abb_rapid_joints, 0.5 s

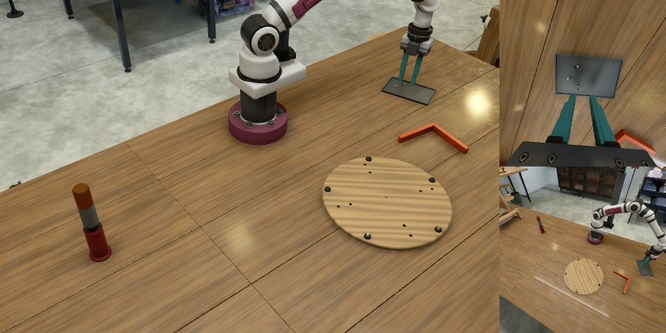R joints -74 53 74 -20 65 127, 143 467 57, 2 -6 -100, 94 35 0, 26. Camera 895 -709 867, -59 45 -67, 60 80 1
MoveAbsJ [-74.2,53.3,74.1,-19.8,64.6,127.4], vmax, fine, tool0;
g_MoveTo 26.3;

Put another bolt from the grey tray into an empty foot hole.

MoveAbsJ [-77.5,60.0,65.9,-22.9,69.4,128.0], vmax, fine, tool0;
